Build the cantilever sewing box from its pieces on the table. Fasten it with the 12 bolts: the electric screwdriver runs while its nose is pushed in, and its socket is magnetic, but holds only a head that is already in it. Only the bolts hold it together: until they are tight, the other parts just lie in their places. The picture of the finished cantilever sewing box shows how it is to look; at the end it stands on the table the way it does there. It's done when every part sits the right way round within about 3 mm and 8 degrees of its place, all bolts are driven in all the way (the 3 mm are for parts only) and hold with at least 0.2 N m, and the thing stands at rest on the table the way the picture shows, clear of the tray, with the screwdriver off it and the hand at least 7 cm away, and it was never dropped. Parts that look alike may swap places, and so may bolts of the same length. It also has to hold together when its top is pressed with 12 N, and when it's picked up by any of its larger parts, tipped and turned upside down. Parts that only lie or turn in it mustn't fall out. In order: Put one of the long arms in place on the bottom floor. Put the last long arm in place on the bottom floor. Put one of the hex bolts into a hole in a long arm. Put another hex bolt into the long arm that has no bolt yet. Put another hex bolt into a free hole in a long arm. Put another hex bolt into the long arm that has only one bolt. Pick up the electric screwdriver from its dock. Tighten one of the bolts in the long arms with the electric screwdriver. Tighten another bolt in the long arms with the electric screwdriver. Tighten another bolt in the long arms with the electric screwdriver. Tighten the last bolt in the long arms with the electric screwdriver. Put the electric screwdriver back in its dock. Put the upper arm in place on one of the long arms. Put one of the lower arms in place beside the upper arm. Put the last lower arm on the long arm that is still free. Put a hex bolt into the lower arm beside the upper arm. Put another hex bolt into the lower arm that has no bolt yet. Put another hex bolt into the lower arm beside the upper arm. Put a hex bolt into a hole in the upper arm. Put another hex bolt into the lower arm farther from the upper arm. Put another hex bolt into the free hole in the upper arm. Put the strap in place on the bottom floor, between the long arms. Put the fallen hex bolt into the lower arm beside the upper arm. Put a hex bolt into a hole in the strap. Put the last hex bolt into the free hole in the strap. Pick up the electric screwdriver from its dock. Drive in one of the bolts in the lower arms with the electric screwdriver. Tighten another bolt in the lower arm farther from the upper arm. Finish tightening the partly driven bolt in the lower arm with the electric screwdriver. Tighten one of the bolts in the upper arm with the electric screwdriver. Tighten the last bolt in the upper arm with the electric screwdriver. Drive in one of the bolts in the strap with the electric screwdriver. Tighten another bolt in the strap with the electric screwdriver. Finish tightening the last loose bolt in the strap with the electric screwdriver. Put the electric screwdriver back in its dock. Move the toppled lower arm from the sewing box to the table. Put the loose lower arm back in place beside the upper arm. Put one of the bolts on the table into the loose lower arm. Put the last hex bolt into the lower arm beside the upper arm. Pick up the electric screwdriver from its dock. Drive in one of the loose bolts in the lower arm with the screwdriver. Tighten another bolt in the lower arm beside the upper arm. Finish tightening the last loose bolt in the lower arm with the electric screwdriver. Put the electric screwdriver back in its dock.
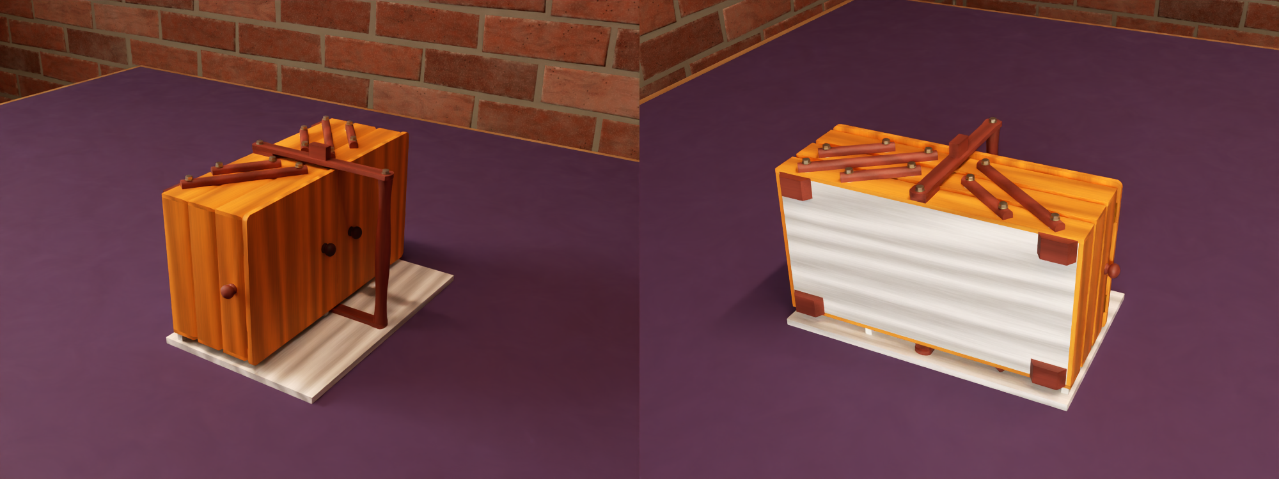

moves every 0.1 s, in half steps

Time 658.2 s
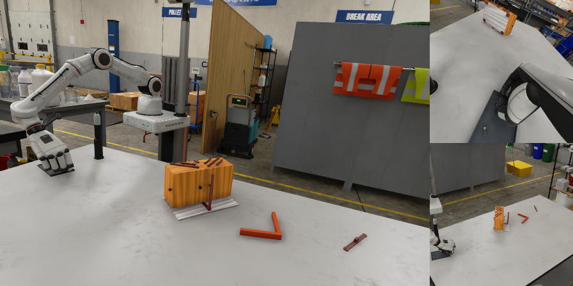C517 R346622499512597521582501443000t524555655i526579657m509562605r486557593l470555585e355500570

Rt500504500i501496500
Rt500500499i500499500
R499500502t500500499i500499499m500500499r500500499l500500499
R498498501i500499500m500500498r500500498l500500498
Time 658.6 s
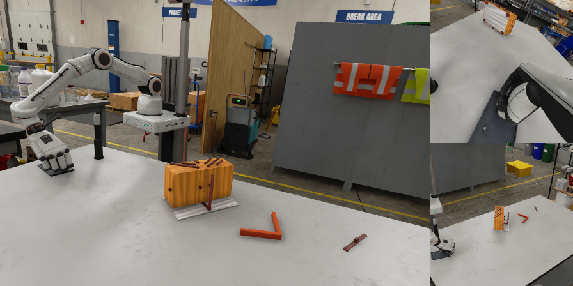C517 R346622499512597521582502443000t524556654i526577656m509562605r486557593l470555584e355500570

R494496500
R492496500m500500498
R492498500r500501499
R492498500l500501499
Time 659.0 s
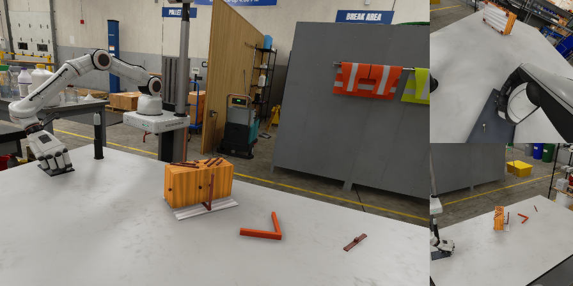C517 R345622498513597521582502443000t524556654i527576657m509562602r486557591l470555583e354501570

R492498500
R492498500
R491498502
R492498500
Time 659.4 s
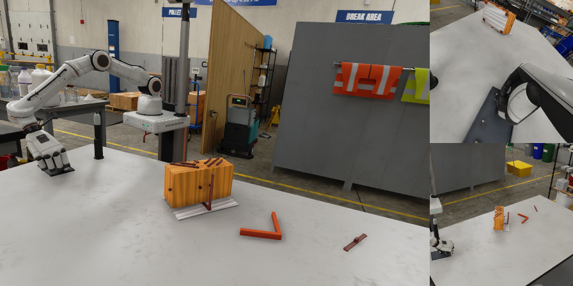C517 R343621498512597521582502443000t524556654i527576657m509562602r486558591l470556582e353502570

R492498500
R492498500
R492498500
R492498500
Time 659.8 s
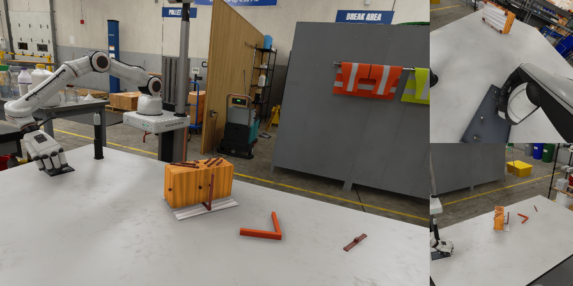C517 R341622498513597521582502443000t524556654i527576657m509562602r486558591l470556582e352504570

R494498500
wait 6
Rt500499500i500502500m500500501r499500501l500499501
Rt500497500i499504500m500500503r500499502l500499502
Ri499504500r500500503
